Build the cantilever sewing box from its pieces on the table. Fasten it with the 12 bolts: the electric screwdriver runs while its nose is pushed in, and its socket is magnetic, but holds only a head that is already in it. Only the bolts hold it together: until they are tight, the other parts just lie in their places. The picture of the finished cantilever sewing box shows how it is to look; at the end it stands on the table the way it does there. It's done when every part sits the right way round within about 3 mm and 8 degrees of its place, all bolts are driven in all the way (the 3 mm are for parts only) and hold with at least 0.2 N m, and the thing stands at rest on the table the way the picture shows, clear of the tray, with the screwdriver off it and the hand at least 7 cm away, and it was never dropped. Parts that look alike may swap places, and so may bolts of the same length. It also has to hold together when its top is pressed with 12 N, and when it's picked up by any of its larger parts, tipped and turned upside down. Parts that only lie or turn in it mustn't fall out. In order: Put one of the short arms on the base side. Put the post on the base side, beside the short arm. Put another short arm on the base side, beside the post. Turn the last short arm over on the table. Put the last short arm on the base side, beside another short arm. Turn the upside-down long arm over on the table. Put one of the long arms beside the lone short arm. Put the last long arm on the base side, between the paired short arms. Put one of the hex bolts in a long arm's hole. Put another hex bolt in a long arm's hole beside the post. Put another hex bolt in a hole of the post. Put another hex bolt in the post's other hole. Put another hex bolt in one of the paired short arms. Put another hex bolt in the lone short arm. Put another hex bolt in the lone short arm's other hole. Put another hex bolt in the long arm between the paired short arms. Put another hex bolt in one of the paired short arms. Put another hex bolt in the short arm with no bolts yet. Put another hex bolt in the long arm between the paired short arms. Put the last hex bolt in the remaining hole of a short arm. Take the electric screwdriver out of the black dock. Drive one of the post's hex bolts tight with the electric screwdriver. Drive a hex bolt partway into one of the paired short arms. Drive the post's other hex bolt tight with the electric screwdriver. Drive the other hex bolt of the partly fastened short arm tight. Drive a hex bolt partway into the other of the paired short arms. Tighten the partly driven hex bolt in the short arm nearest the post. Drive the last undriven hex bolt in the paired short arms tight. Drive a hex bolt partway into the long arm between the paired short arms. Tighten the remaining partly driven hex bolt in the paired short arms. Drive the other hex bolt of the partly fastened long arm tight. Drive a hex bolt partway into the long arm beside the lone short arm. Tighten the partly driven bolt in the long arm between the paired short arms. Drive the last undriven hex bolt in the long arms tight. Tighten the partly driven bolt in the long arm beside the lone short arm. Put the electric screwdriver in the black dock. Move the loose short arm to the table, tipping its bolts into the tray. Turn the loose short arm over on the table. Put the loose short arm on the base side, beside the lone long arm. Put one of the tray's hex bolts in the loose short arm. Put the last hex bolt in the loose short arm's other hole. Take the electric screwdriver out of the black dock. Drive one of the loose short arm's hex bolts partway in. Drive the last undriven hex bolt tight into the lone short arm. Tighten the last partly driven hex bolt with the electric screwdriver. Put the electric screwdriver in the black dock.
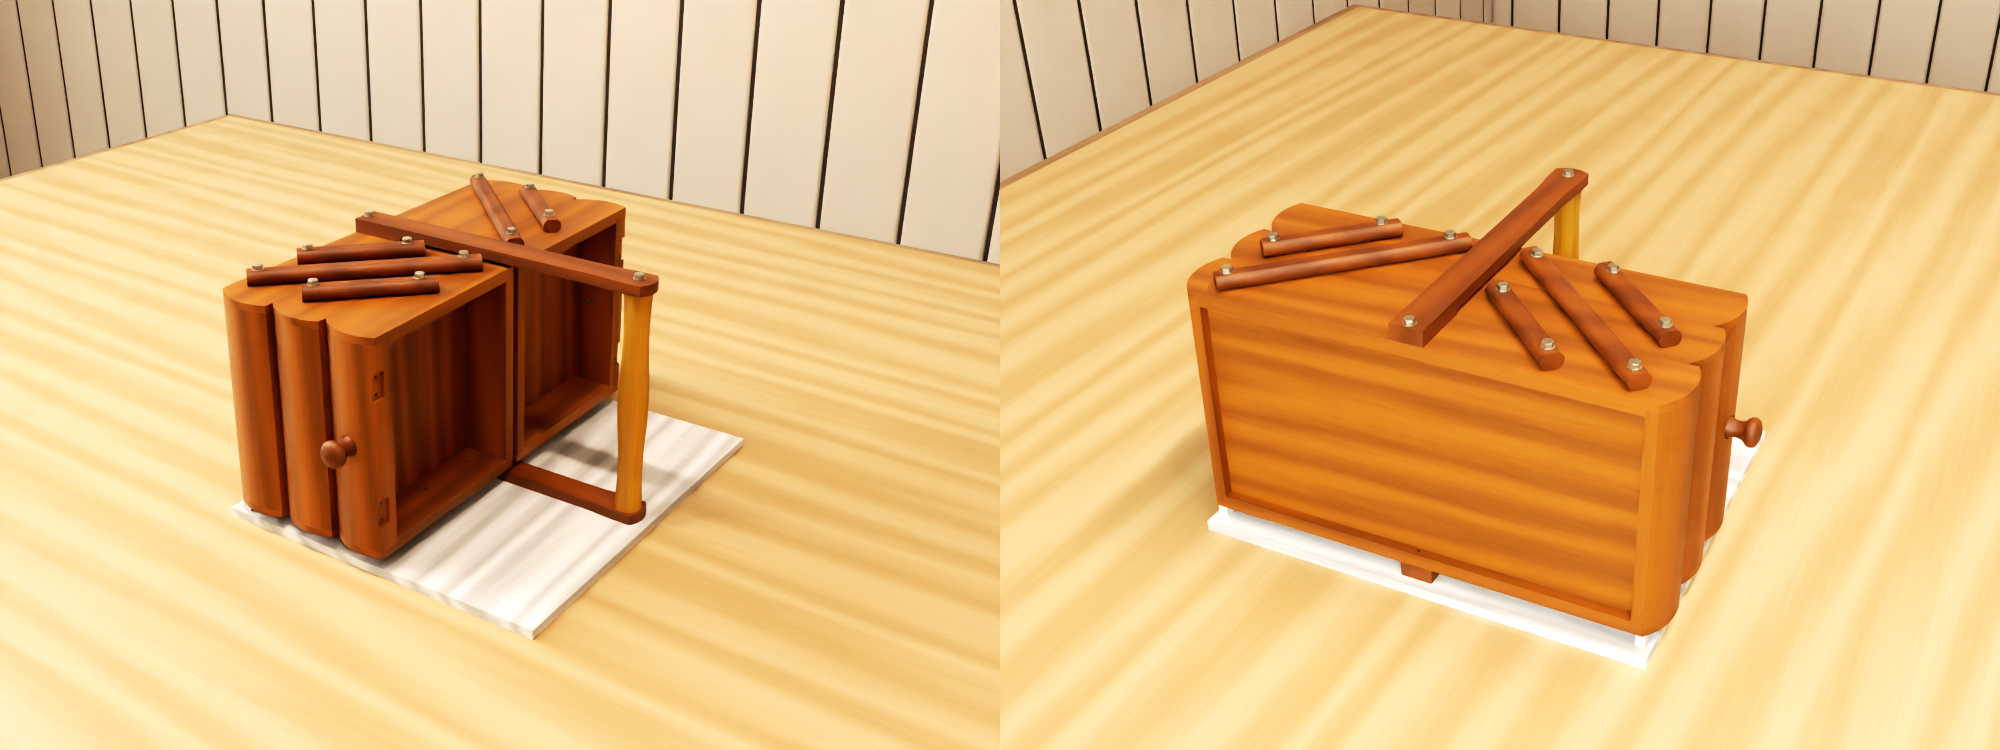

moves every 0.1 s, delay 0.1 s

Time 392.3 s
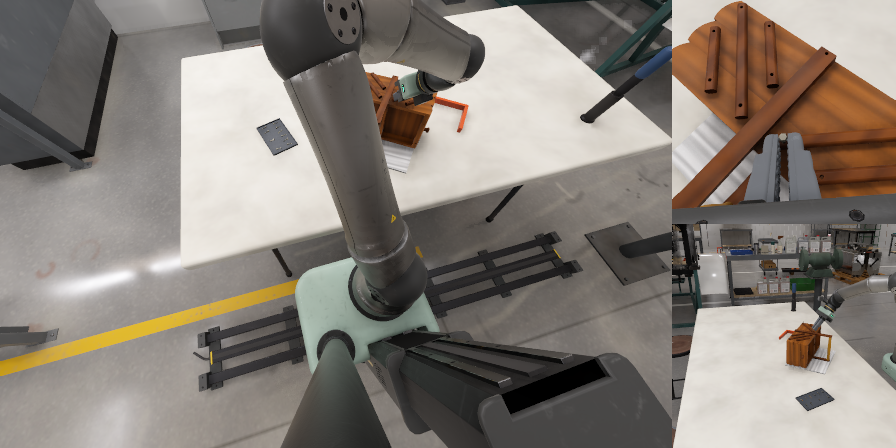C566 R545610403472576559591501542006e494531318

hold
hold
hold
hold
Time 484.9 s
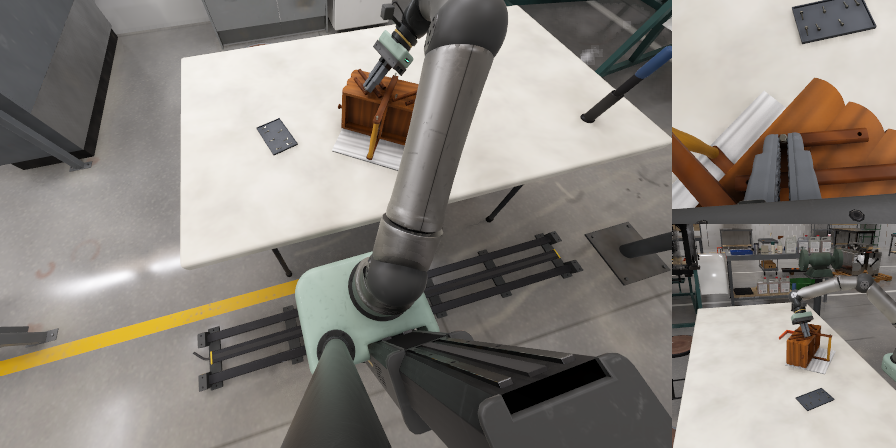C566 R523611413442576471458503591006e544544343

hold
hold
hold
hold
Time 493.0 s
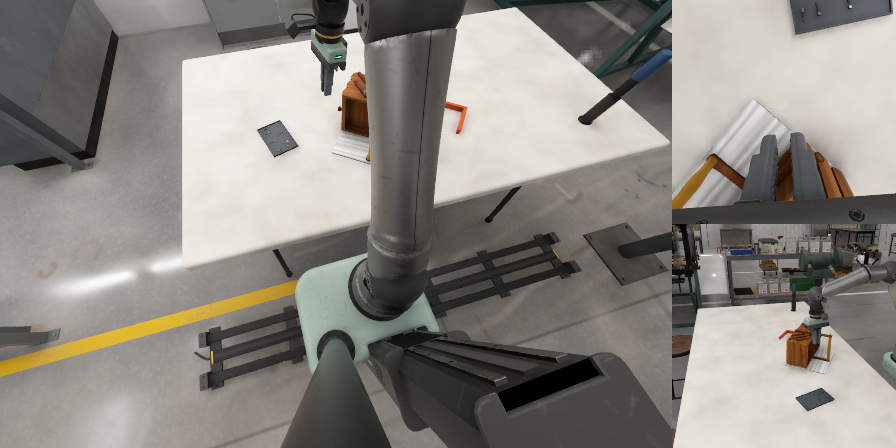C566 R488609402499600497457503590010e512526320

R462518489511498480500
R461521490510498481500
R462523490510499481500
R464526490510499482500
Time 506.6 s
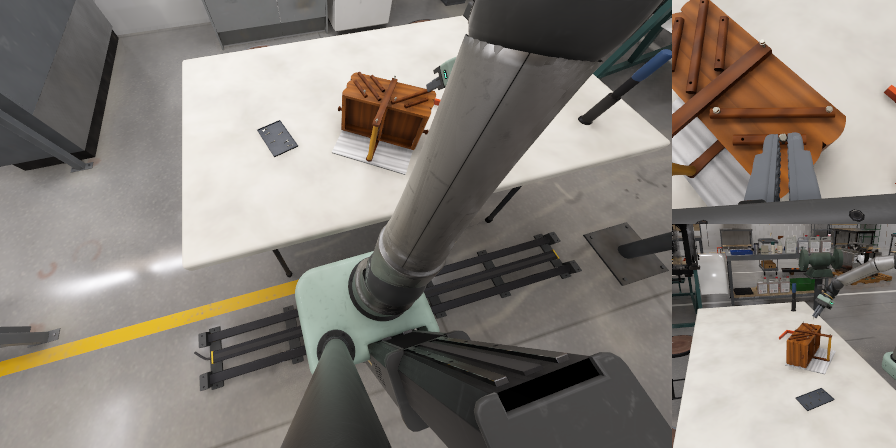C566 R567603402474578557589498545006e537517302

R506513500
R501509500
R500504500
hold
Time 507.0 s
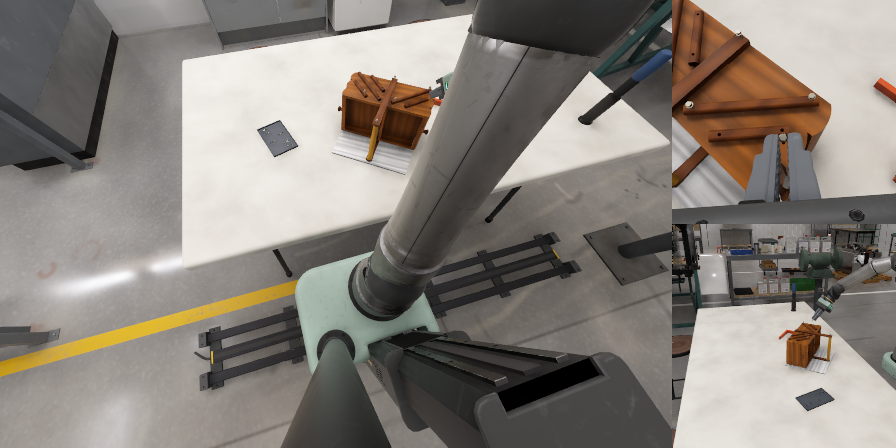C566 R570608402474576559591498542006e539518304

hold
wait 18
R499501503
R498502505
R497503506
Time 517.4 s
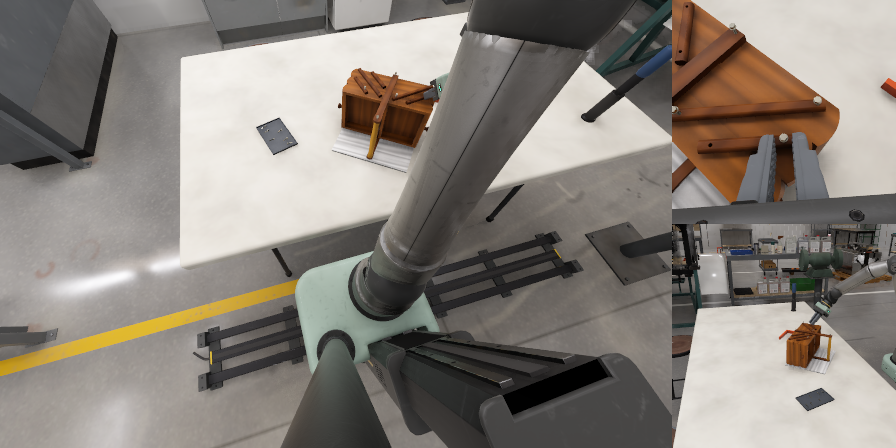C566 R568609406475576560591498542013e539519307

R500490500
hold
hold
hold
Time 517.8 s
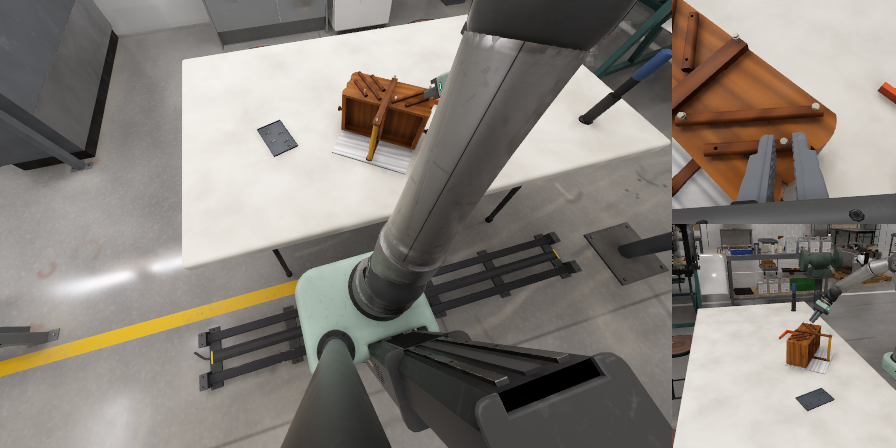C566 R568610406475576560591498542013e539519307

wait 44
R500499500
R500494500
R500487501
R495482500498498499500
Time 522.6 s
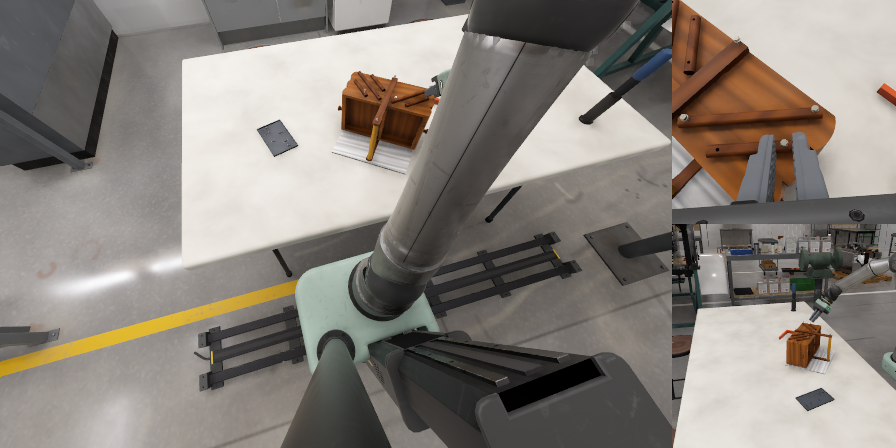C566 R568607406475576560591498542013e538518306

R487481499496495498500
R474485497492490496500
R463491495489485494497
R456498494487482491507
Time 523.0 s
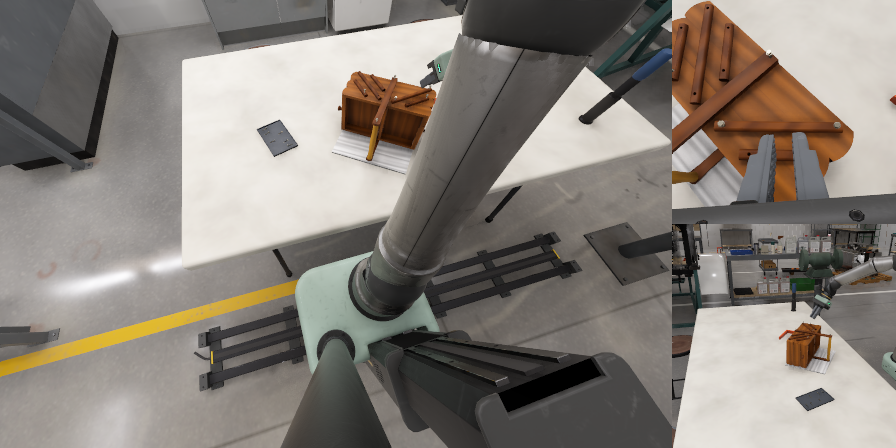C566 R557600405472584547584498555010e535517303

R454503493487481490500
R452506493487481489500
R453506493488481488500
R454507494489481487500
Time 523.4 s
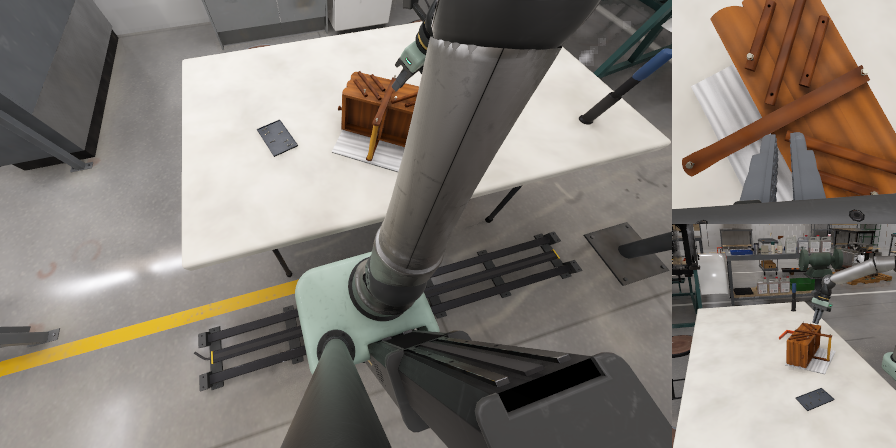C566 R534603401479596519561497579010e529518305

R455509495490482487500
R455511495491482486500
R456513495492481485500
R457513495493481485500
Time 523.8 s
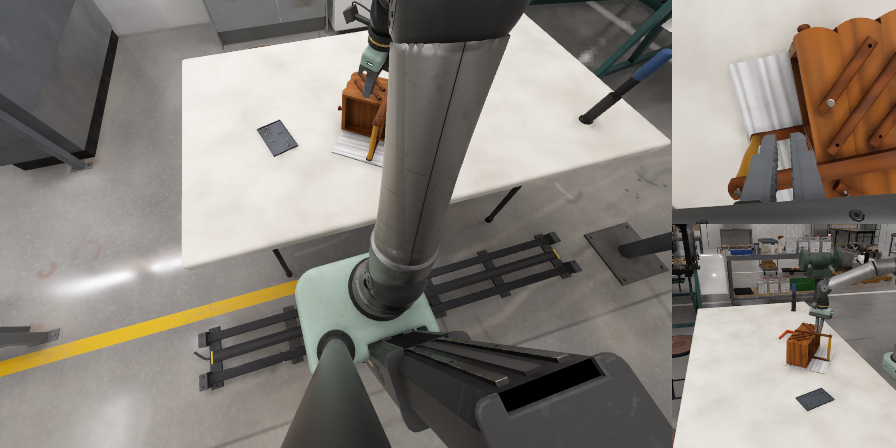C566 R517607399495600504539498592010e520520310

R457514495494482485500
R458514496495482484500
R459515497496482484500
R461516499498482484500
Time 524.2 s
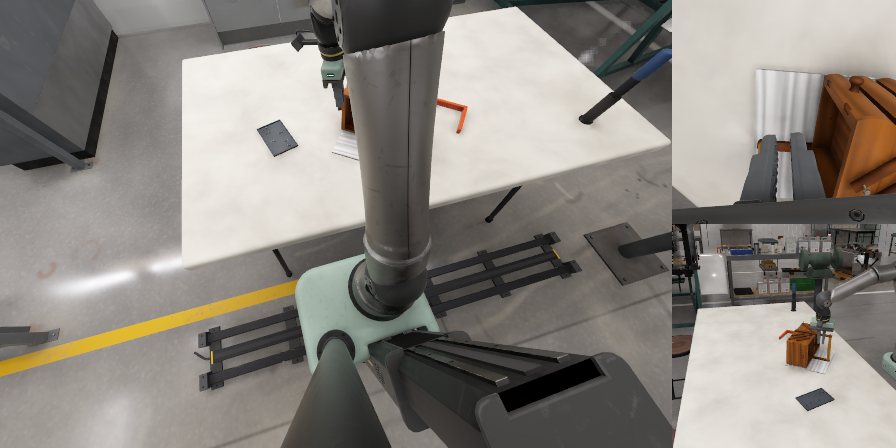C566 R499613397519598498512499599010e509525316

R461519500499483484500
R459520500500483484500
R460519500501483485500
R462520500502483485500
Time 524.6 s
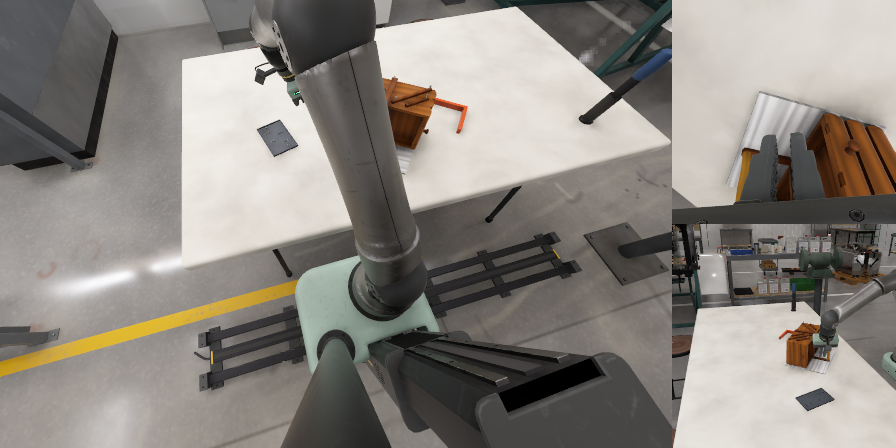C566 R481621397542591506485500599010e494532319

R464522501503484486500
R465525500504485487500
R468526499504486489500
R474527499504489491500
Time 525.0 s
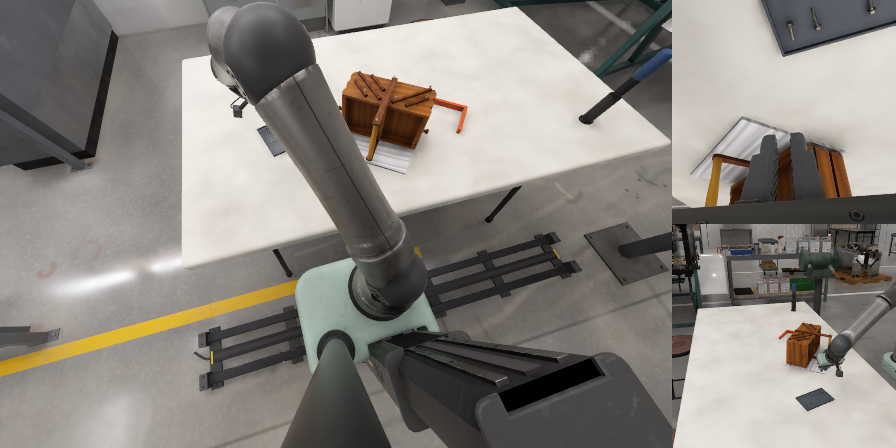C566 R466632397556580522463500593010e479541319

R481527500503492493500
R487525500502494495500
R491522500502496497500
R496518500
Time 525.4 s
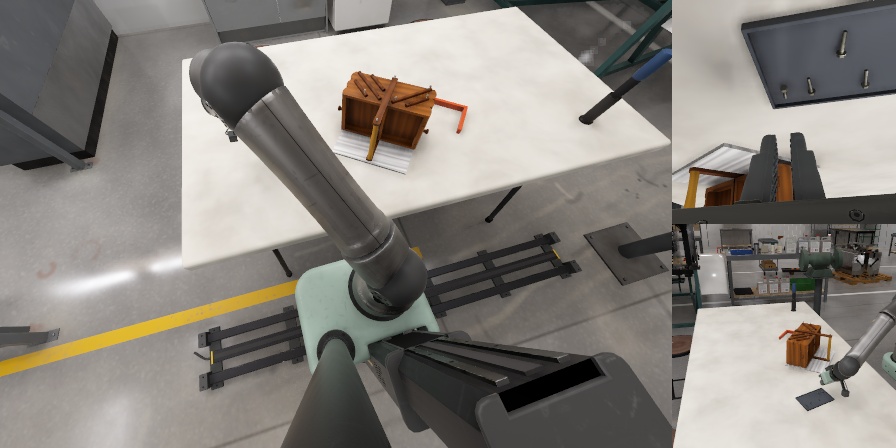C566 R459644397560574531454500589010e470549320

R498514500
R499507501
hold
hold
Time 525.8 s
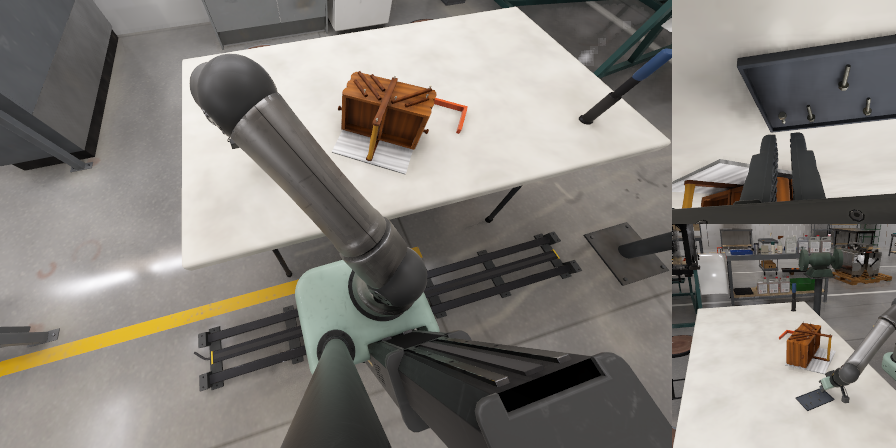C566 R459647397560574531454500589010e469551320

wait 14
R500501500
R500503500500501500500
R500504500500502500500
R500504500500502500500
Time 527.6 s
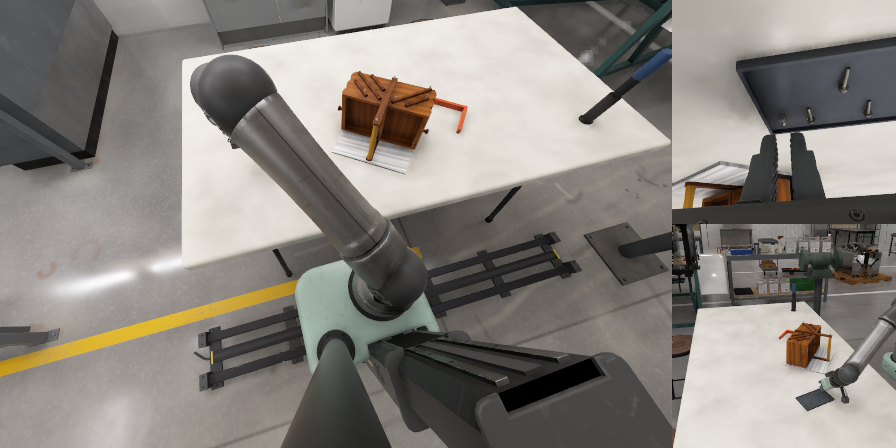C566 R459648397560574530455500589010e468552321

R500504500500502500500
R500505500
R500504500500501500500
R500503500
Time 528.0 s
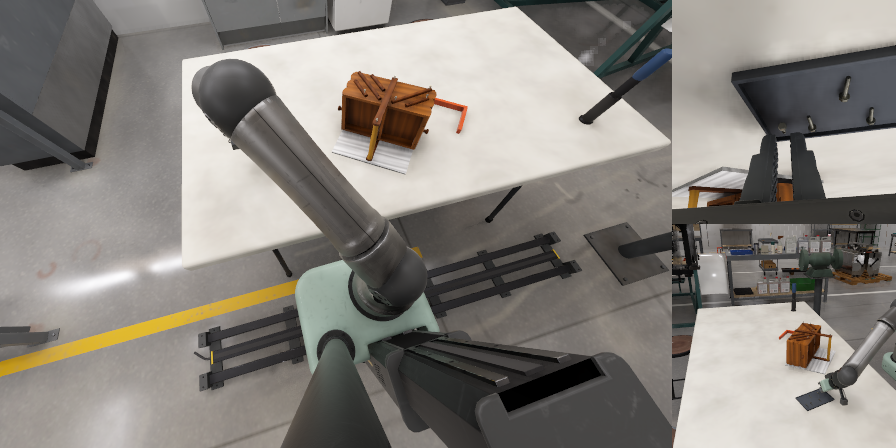C566 R459650397561574529457500590010e467553322

R500502500
R500502500
hold
R499500501
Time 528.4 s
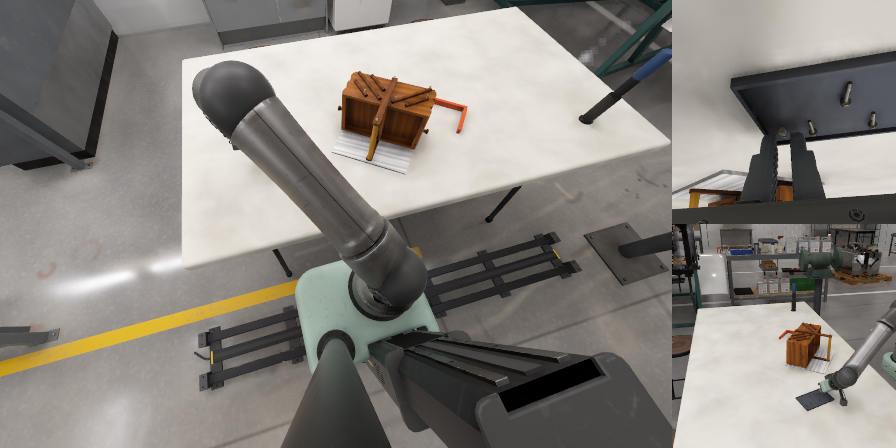C566 R459650397561574529457500590010e467554322

R498500502
R499500502
R499500501
R500501501
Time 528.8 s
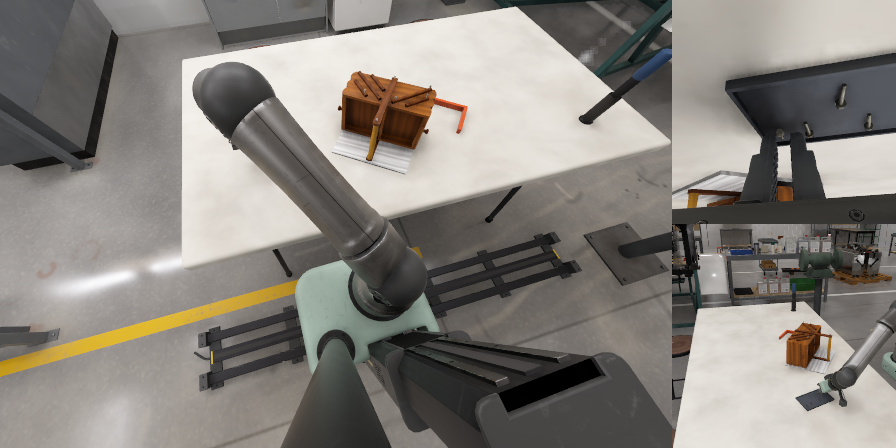C566 R458650398561574529457500590010e467554322

hold
R500502500
R500502500
R500502500
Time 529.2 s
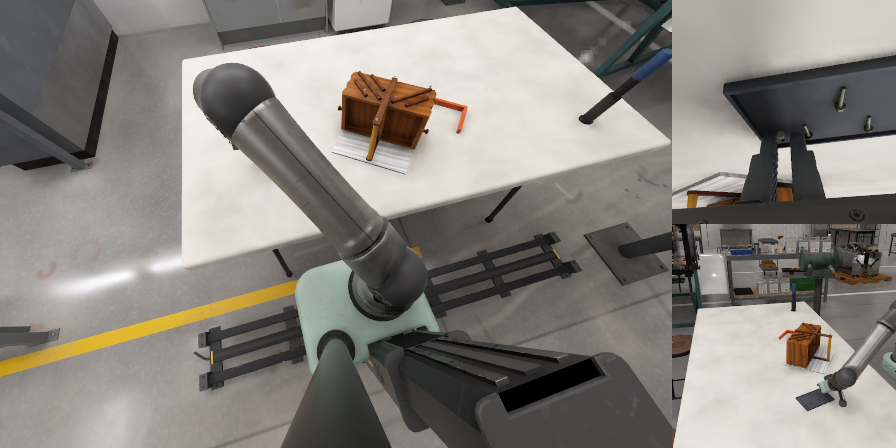C566 R458651398561574529457500590010e467555322

hold
R500501500
hold
R500501500
hold
R500502500
hold
R500500500
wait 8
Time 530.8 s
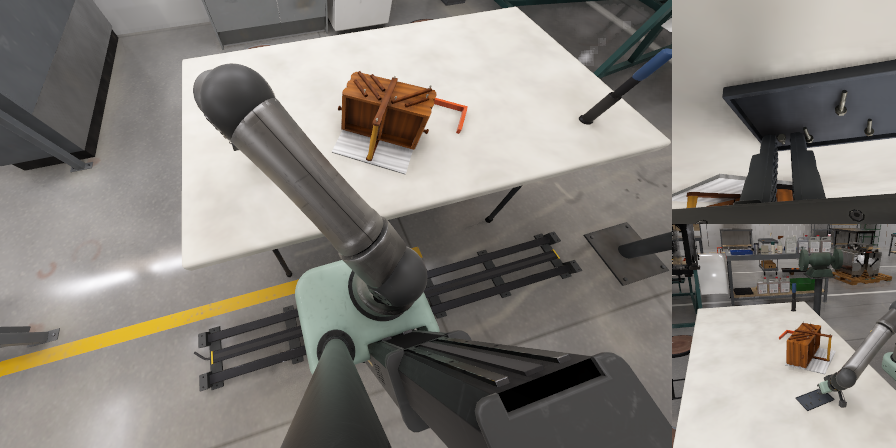C566 R458652398561574529457500590010e467555322

hold
hold
hold
hold
hold
hold
hold
hold
hold
hold
R500500500500500500490
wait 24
R500495500
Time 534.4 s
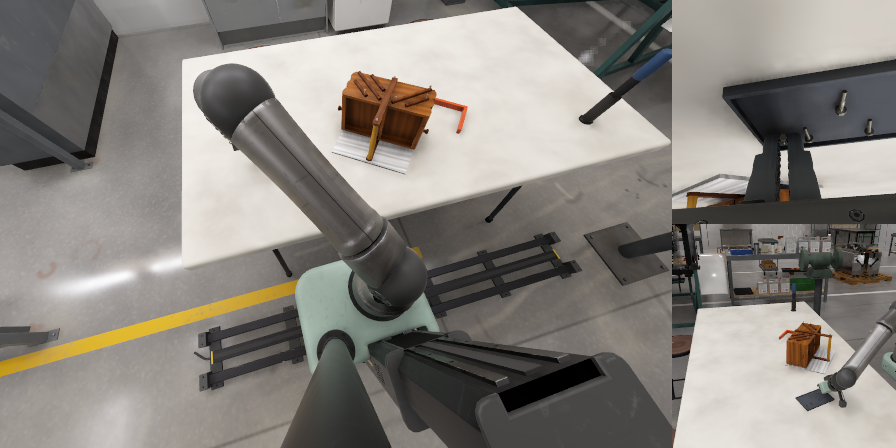C566 R458652398561574529457500590006e467555322

R500488500
R501480500499501501500
R502474499499502501500
R509469498499504503500
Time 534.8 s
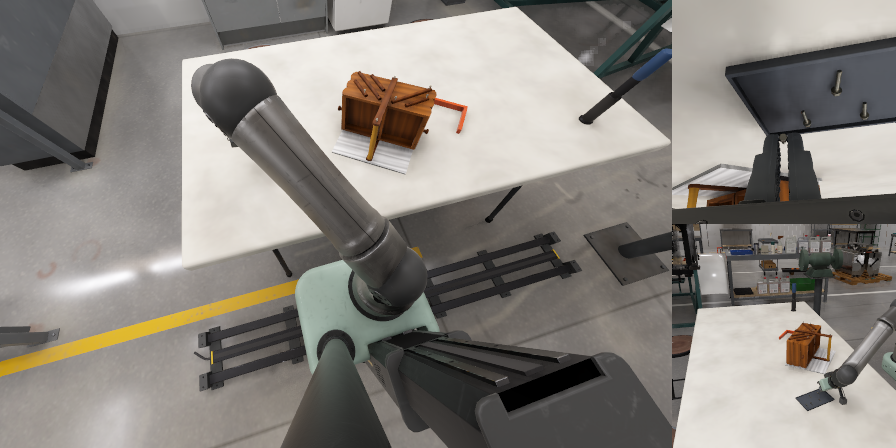C566 R459643398560575527459500591006e469550321

R517465497498508506500
R526464497496512510500
R531465496496514512500
R534468496496516514500
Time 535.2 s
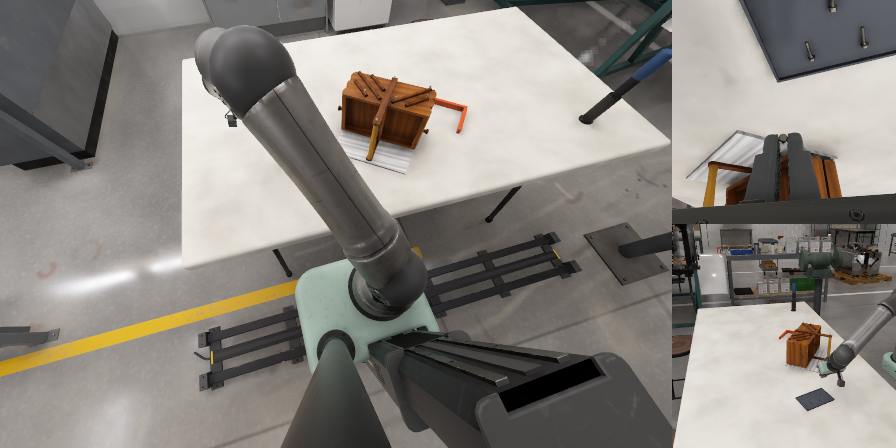C566 R467630397554582517471500596006e482539319

R535472496497517515500
R537475496498517516500
R538477496499518517500
R540479496500519517500
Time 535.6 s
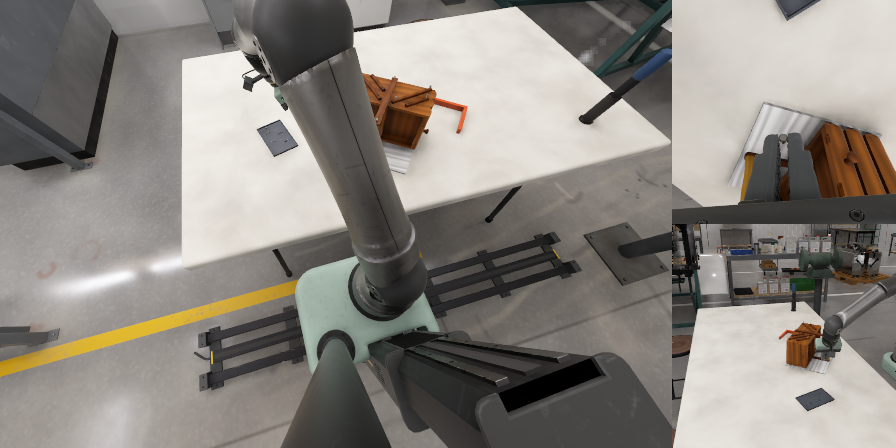C566 R483618395536593502496499600006e499528316

R540480497501519517500
R539481497503519518500
R539482498504520518500
R541484499505520517500
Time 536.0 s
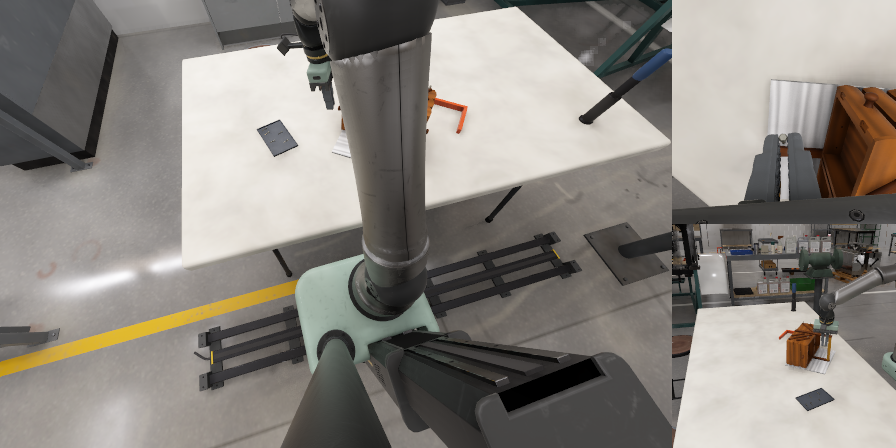C566 R500609394509600498526499597006e514521309

R543486500507520517500
R544487501509520516500
R545487502510520516500
R545489503511520515500
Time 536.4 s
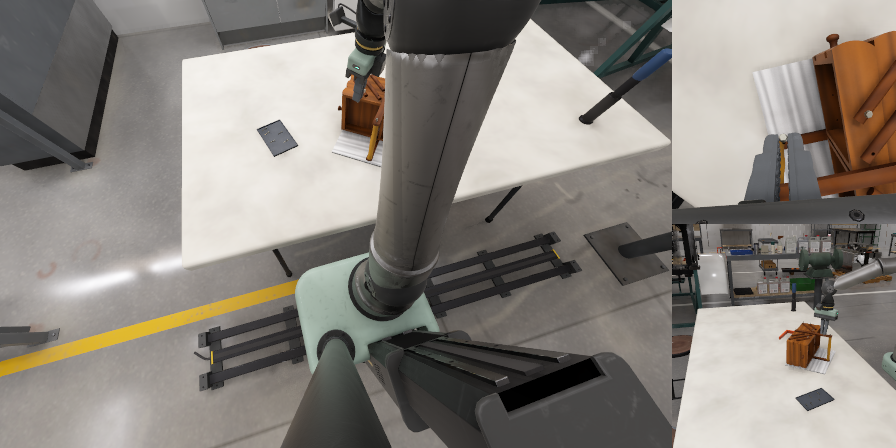C566 R522602394482597513557500582006e525517301

R545491503512521514500
R544494502513520513500
R544497503514519512500
R542501503514518509500
